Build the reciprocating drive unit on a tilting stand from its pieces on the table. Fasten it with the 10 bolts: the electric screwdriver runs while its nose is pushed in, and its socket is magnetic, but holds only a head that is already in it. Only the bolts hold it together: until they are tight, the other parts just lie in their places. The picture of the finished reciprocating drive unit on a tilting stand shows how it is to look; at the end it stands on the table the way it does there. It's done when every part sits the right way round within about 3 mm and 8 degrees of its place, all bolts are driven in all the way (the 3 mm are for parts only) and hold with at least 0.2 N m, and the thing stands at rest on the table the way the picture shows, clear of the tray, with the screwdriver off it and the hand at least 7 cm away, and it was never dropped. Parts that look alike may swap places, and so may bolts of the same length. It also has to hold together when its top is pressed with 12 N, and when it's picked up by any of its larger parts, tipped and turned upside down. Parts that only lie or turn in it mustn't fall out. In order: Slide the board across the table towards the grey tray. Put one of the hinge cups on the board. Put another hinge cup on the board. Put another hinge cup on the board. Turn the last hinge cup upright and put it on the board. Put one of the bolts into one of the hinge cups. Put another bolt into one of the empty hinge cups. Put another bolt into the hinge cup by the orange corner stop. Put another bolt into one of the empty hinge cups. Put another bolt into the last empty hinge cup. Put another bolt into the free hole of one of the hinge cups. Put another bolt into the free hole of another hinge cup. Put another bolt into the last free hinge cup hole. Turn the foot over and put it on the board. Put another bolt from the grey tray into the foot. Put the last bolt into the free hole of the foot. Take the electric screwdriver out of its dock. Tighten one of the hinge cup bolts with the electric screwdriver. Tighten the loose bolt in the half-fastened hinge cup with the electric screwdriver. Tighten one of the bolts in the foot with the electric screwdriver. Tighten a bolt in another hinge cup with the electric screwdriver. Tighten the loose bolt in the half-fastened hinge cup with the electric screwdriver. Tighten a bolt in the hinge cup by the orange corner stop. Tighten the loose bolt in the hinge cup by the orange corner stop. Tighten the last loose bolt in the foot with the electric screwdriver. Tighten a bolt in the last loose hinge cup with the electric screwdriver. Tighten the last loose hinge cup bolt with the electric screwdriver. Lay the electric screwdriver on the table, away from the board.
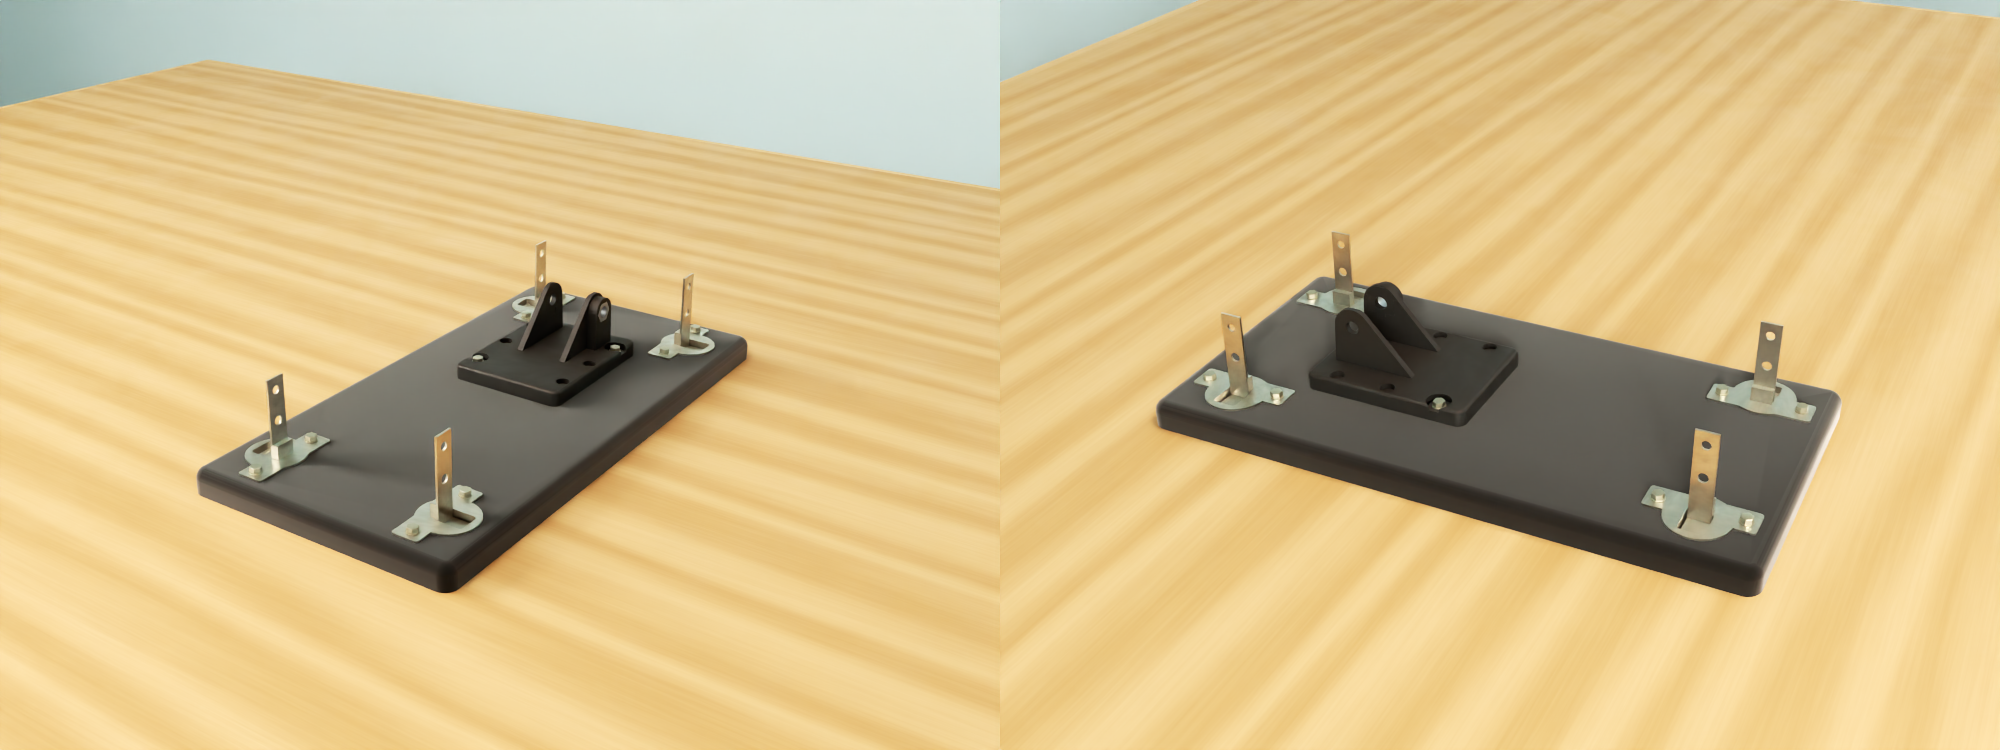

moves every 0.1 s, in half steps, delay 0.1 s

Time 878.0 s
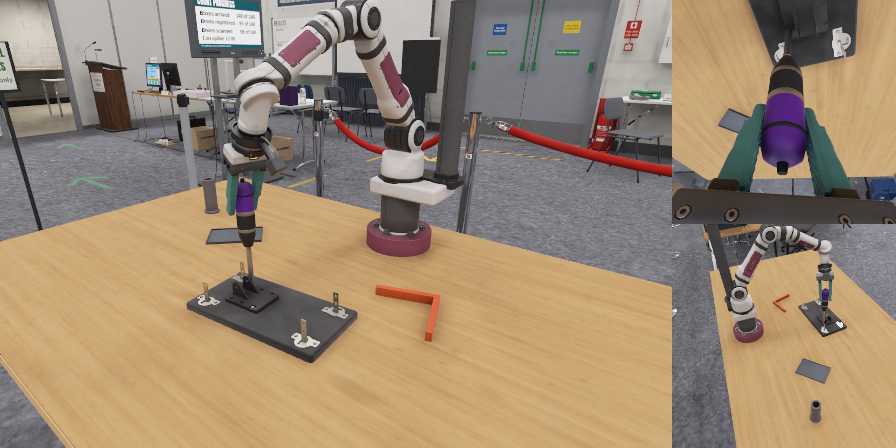C522 R452570445476591533422502438036

hold
hold
hold
hold
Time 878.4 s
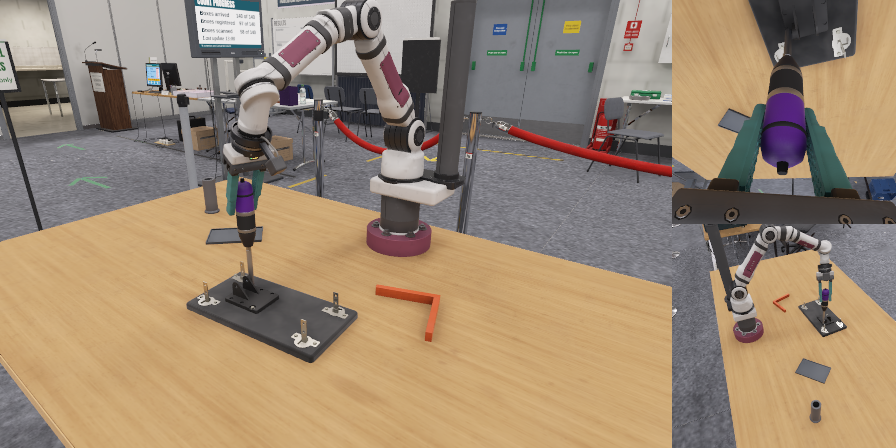C522 R452570445476591533422502438036

hold
hold
hold
hold
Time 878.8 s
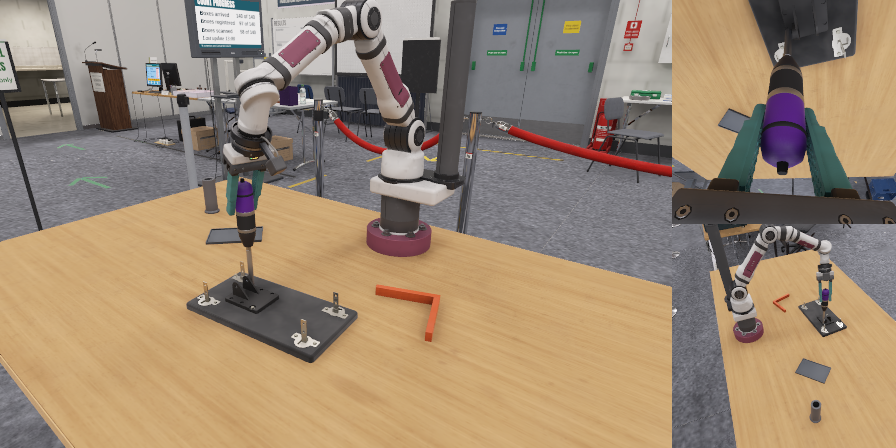C522 R452570445476591533422502438036

hold
hold
hold
hold
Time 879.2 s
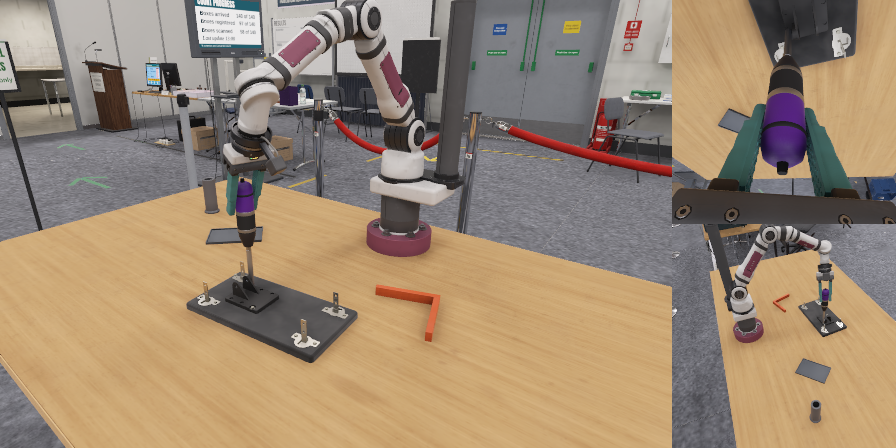C522 R452570445476591533422502438036

hold
R498502502
R498496502
R498494500
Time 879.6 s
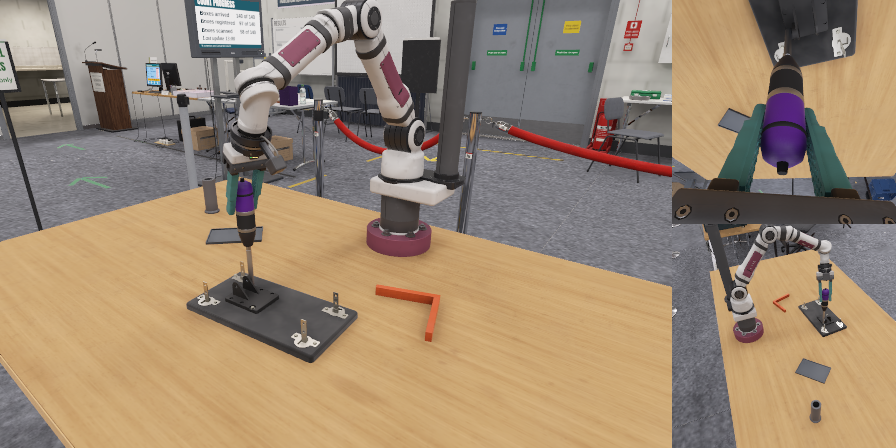C522 R452570445476591533422502438036

R496498499
hold
R494500501499500504500
hold
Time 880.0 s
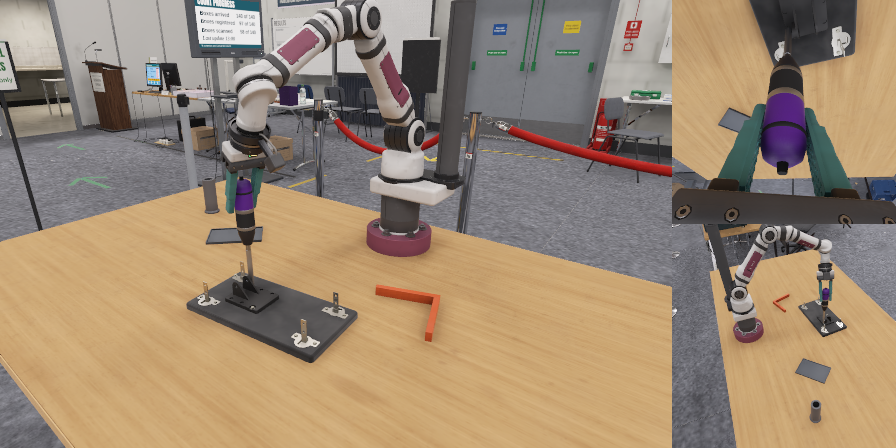C522 R452569445477592533422502438036

hold
hold
R498502500
R500504500
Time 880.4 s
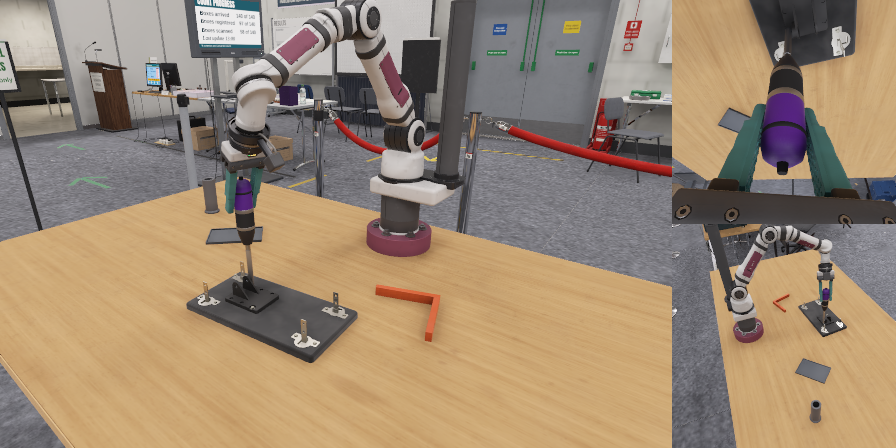C522 R452569445477592533422503438036

R500506500
R500506500
R500508500
R498508500
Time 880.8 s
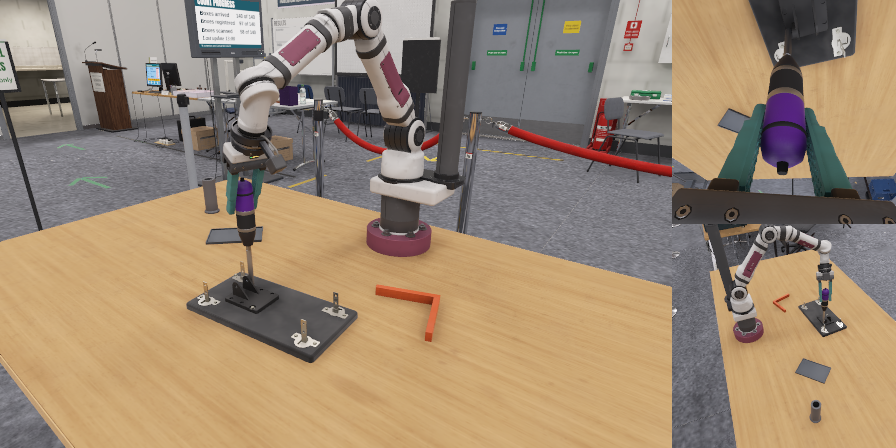C522 R452570445476591533422502438036

hold
hold
hold
hold
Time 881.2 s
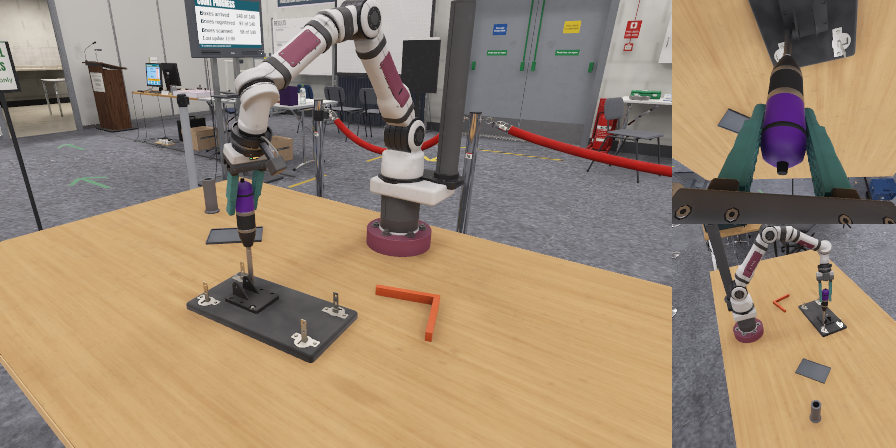C522 R452570445476591533422502438036

hold
R498506500
hold
hold
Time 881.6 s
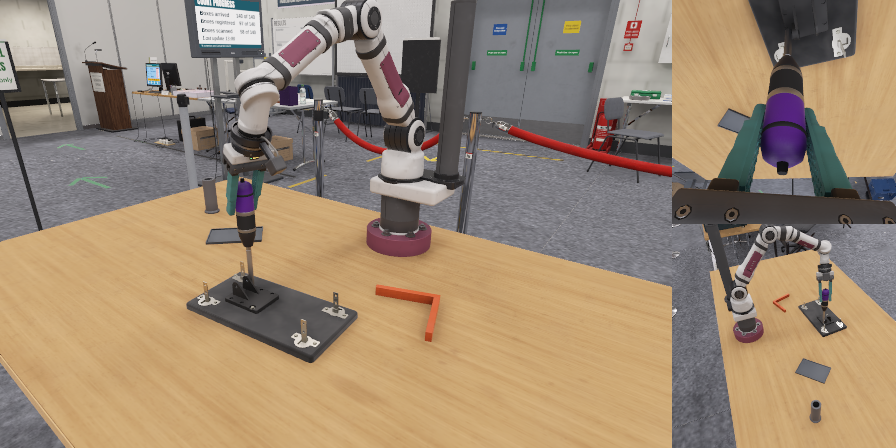C522 R452570445476591533422502438036

hold
R498508502
hold
hold
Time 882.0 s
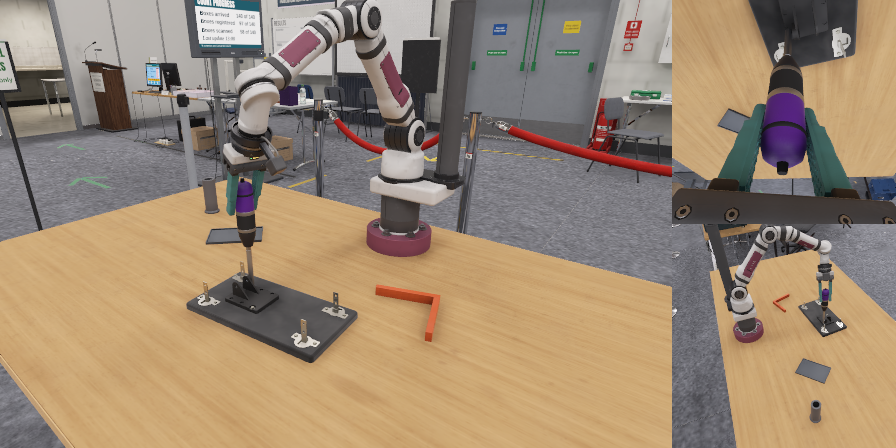C522 R452570445476591533422502438036

hold
hold
hold
R498510500
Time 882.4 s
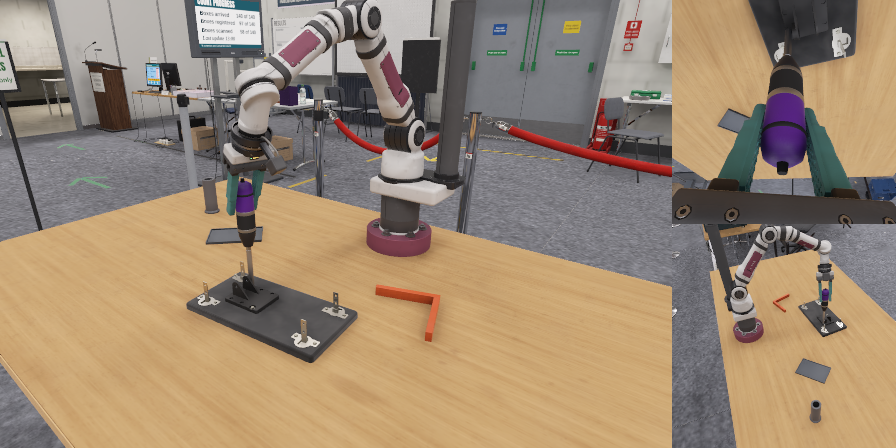C522 R452570445476591533422502438036

hold
hold
hold
hold
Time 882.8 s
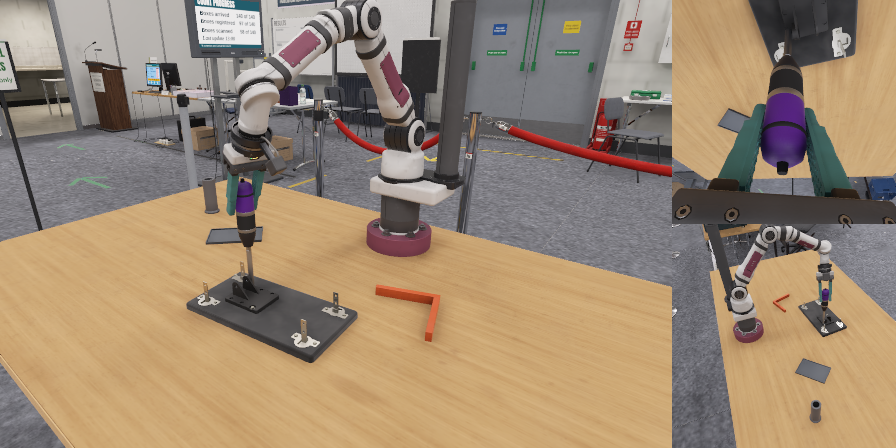C522 R452570445476591533422502438036

hold
hold
R498512502
hold
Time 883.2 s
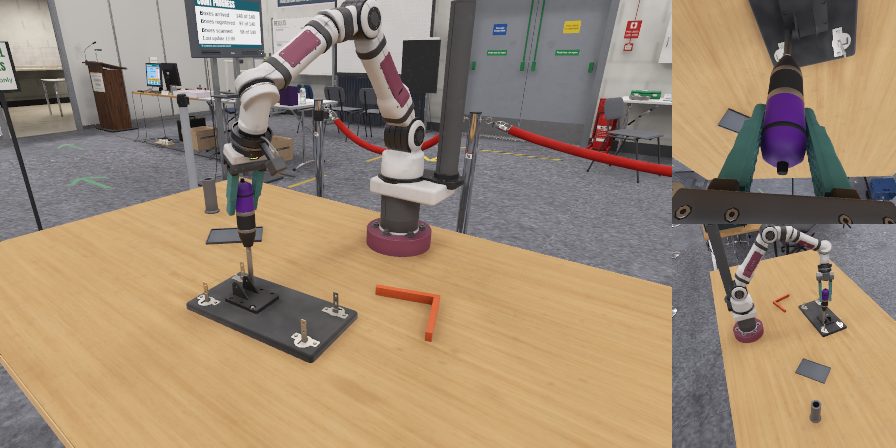C522 R452570445476591533422502438036

hold
hold
hold
hold
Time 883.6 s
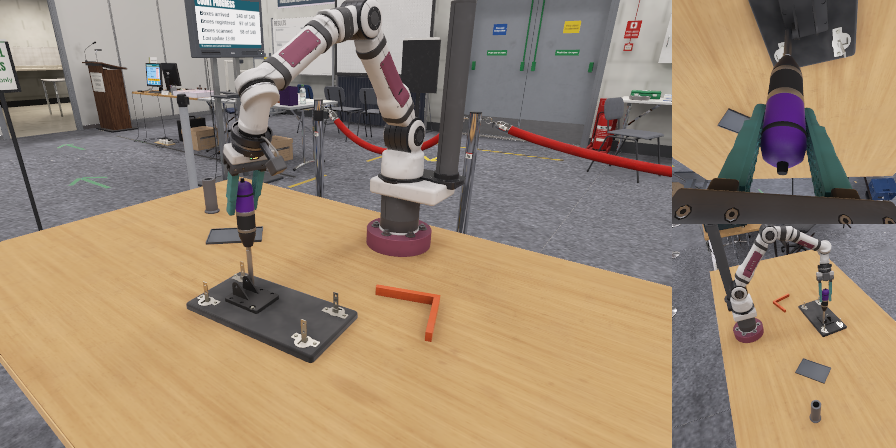C522 R452570445476591533422502438036

hold
hold
R498514500
hold
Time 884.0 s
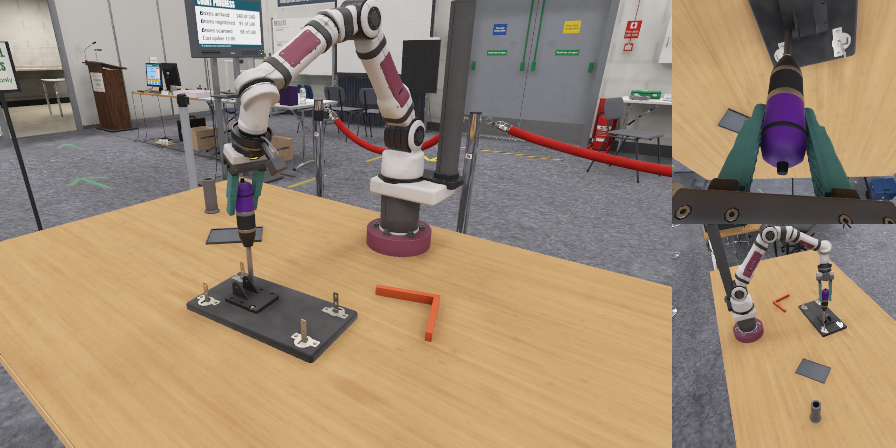C522 R452570445476591533422502438036

hold
R500498500500500500500
hold
hold
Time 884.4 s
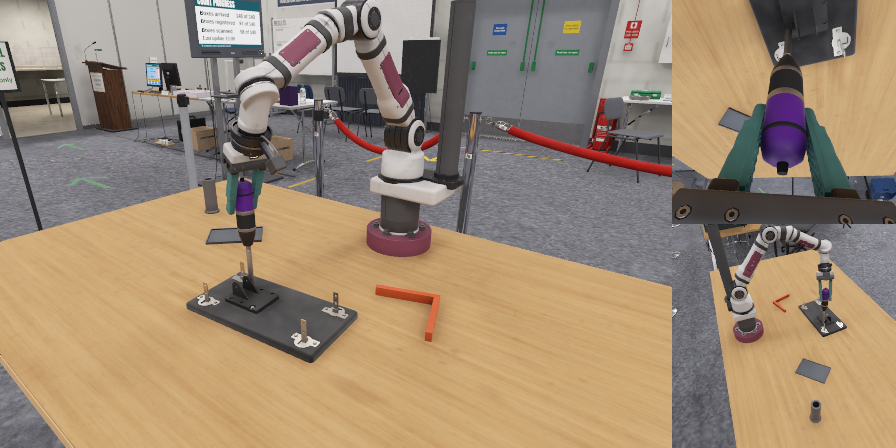C522 R452569445476591534422502438036

hold
hold
hold
hold
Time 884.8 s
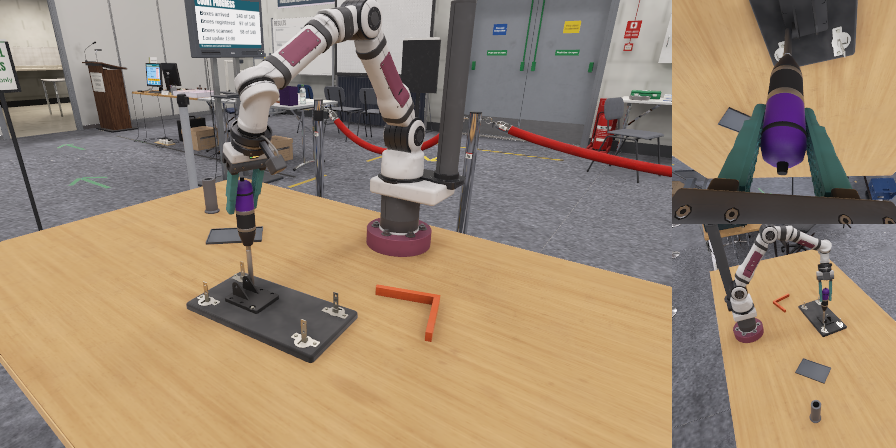C522 R452570445476591534422502438036

hold
hold
hold
hold
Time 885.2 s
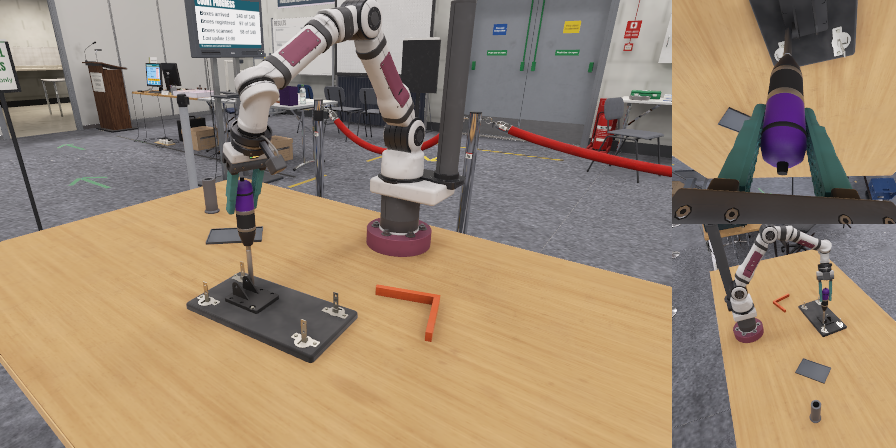C522 R452570445476591534422502438036

hold
hold
hold
hold
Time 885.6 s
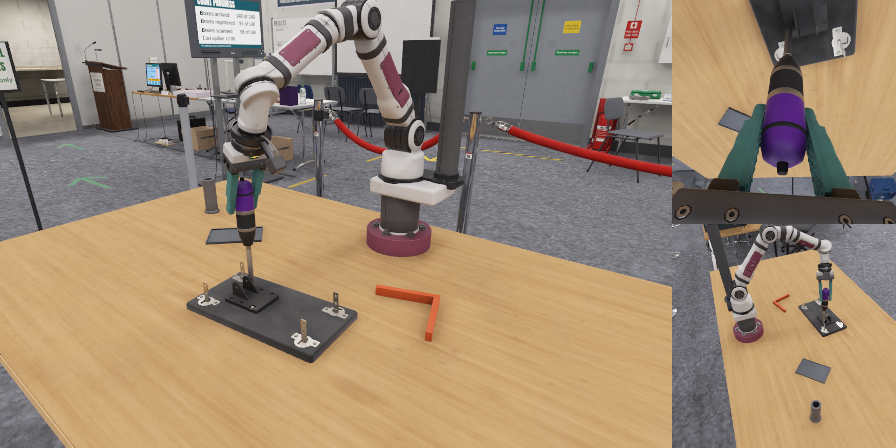C522 R452570445476591534422502438036

hold
hold
hold
hold
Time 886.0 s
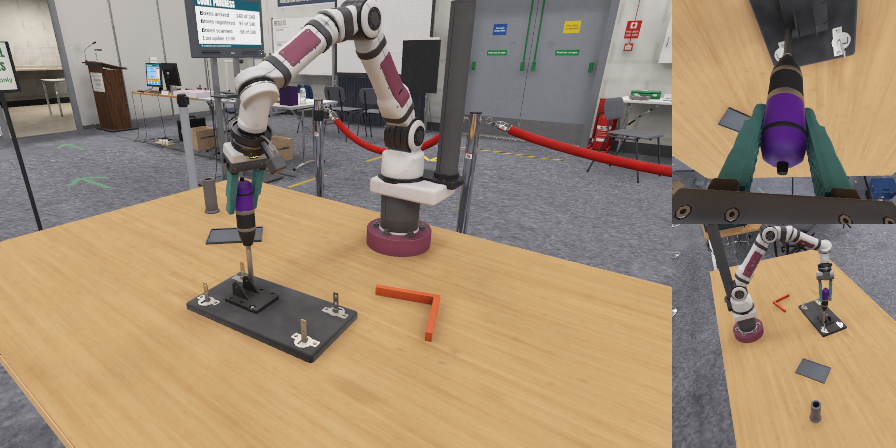C522 R452570445476591534422502438036

hold
R500504502
R498502502498500502500
R496502501
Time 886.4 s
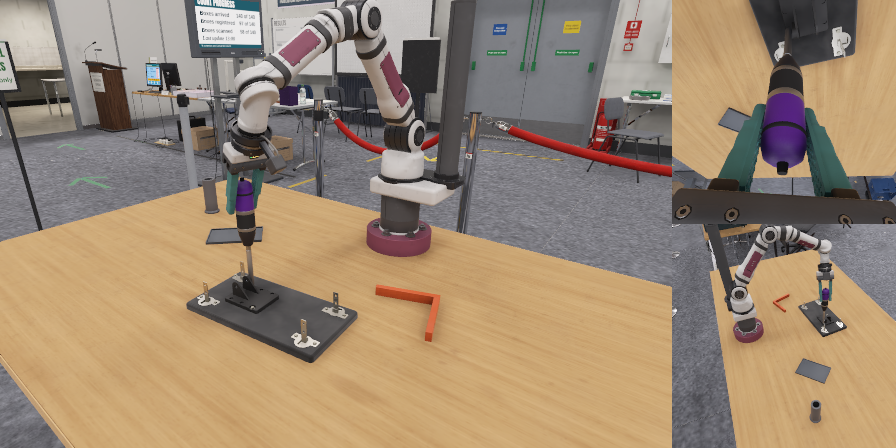C522 R452570445476591533422502438036

R494502501
hold
R494502499
R494502499
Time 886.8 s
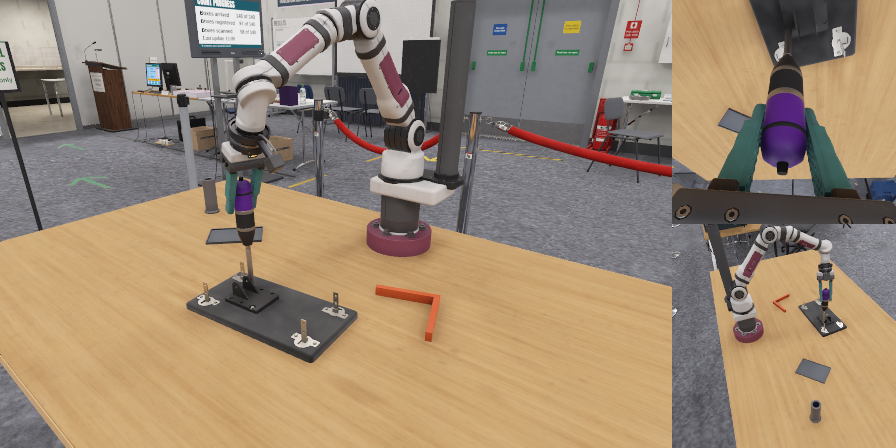C522 R452570445477592533422503438036

R494504499
R498504500
R500506500
R500506500
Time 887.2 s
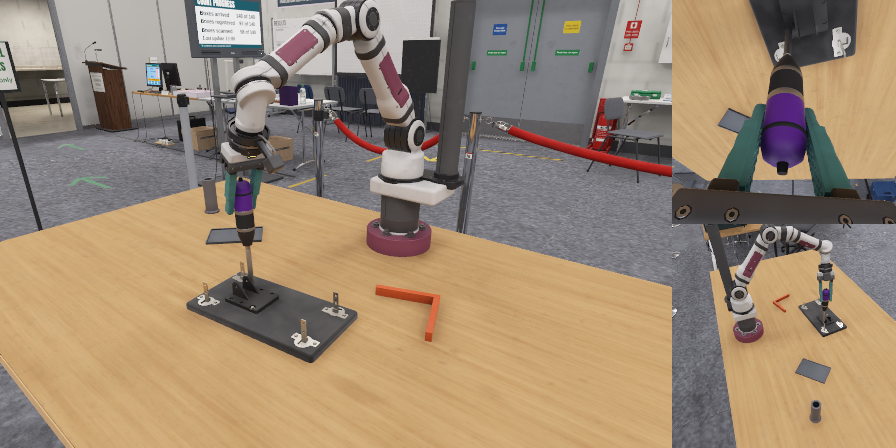C522 R452570445477592533422503438036

R500508500
R500510500
R500510500
hold
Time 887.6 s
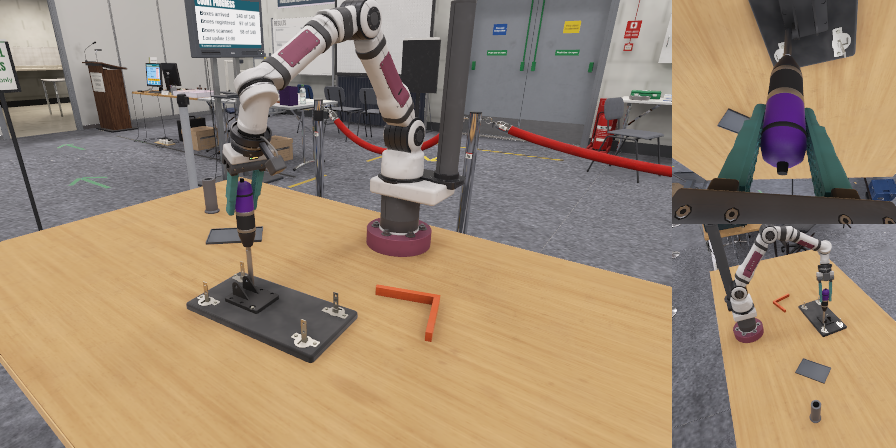C522 R452570445476591533422502438036

hold
hold
hold
hold
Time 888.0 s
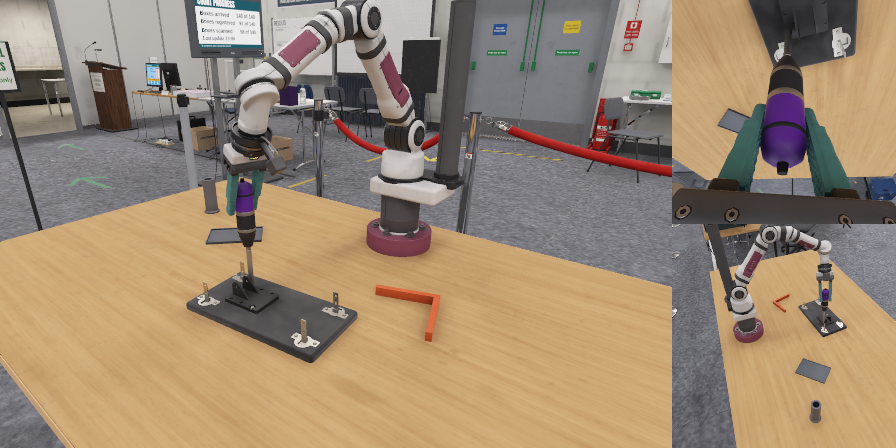C522 R452570445476591533422502438036

R498512502
hold
hold
hold
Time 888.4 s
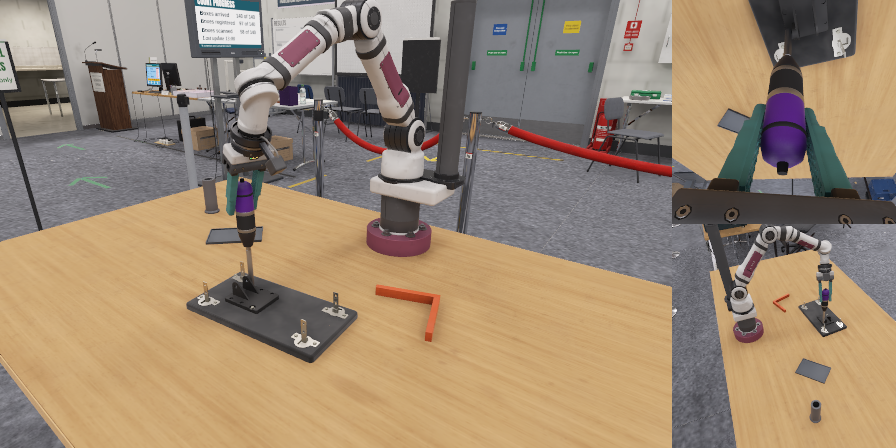C522 R452570445476591533422502438036

hold
R500514500
hold
hold
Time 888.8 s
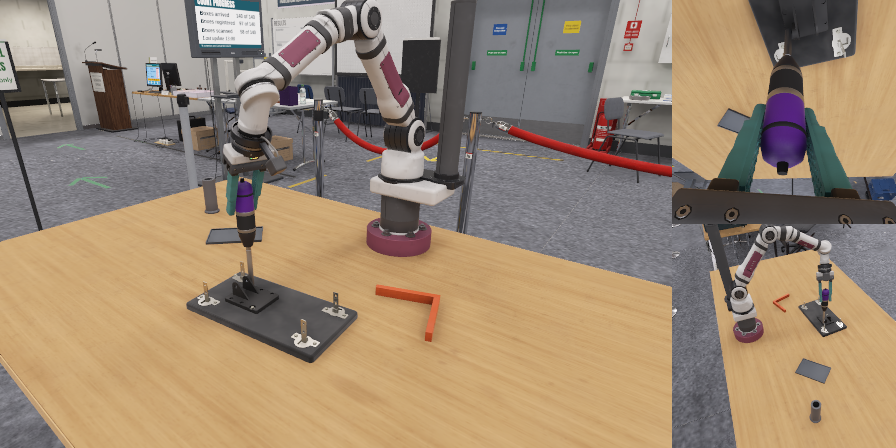C522 R452570445476591533422502438036

R498514502
hold
hold
hold
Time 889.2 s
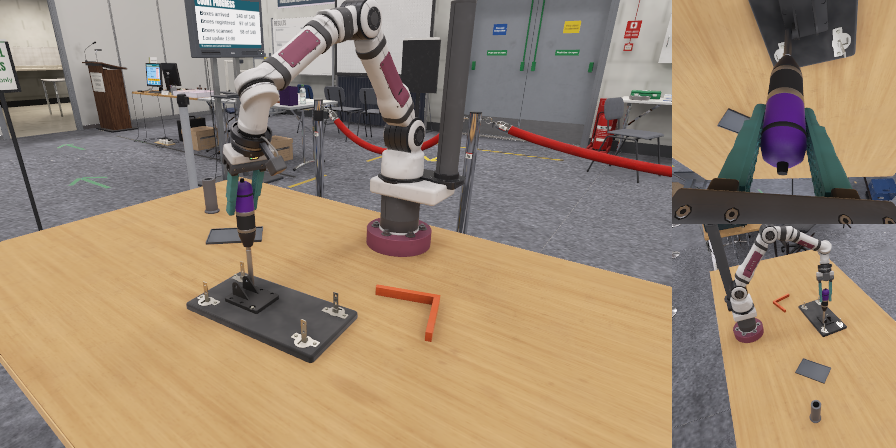C522 R452570445476591533422502438036

hold
R498516502
hold
hold
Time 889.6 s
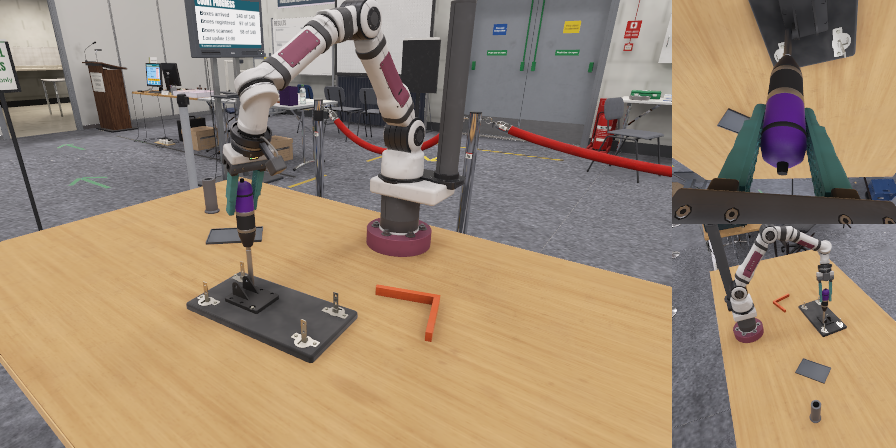C522 R452570445476591533422502438036

hold
hold
hold
R500518500
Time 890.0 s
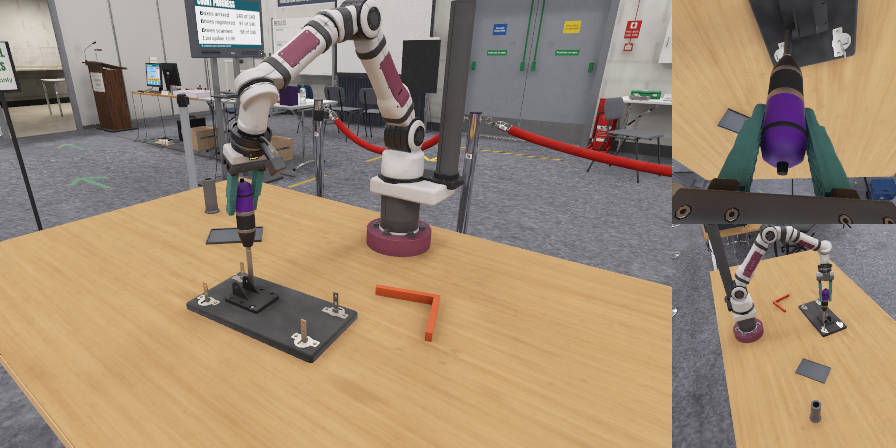C522 R452570445476591533422502437036

hold
R500498500500500500500
hold
hold
